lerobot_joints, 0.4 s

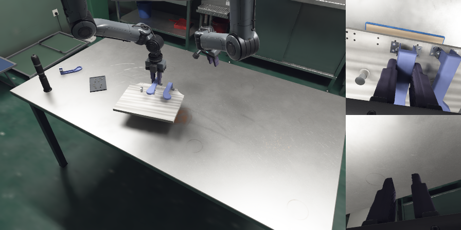R joints -11 13 -22 90 39 -63 37, 384 -306 184, 27 -33 -90, 77 64 0, 27. L joints 18 11 -66 73 -51 -62 -87, 281 8 137, -1 0 -100, -32 -95 0, 23. Torso joints 732. Base. Camera -811 -29 900, 73 -3 -68, -4 -100 1
{"right_j1.pos": -11.0, "right_j2.pos": 12.7, "right_j3.pos": -21.7, "right_j4.pos": 90.4, "right_j5.pos": 39.2, "right_j6.pos": -62.9, "right_j7.pos": 37.3, "right_grip.pos": 28, "left_j1.pos": 18.4, "left_j2.pos": 11.2, "left_j3.pos": -66.0, "left_j4.pos": 73.2, "left_j5.pos": -50.8, "left_j6.pos": -61.5, "left_j7.pos": -87.1, "left_grip.pos": 24, "t1.pos": 731.8, "forward.pos": 0.0, "left.pos": 0.0, "turn_left.pos": 0.0}

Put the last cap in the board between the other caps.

{"right_j1.pos": -11.0, "right_j2.pos": 12.7, "right_j3.pos": -21.6, "right_j4.pos": 90.4, "right_j5.pos": 39.2, "right_j6.pos": -62.9, "right_j7.pos": 37.3, "right_grip.pos": 28, "left_j1.pos": 19.2, "left_j2.pos": 10.8, "left_j3.pos": -68.4, "left_j4.pos": 70.2, "left_j5.pos": -47.3, "left_j6.pos": -59.0, "left_j7.pos": -88.9, "left_grip.pos": 0, "t1.pos": 731.9, "forward.pos": 0.0, "left.pos": -0.1, "turn_left.pos": 0.0}
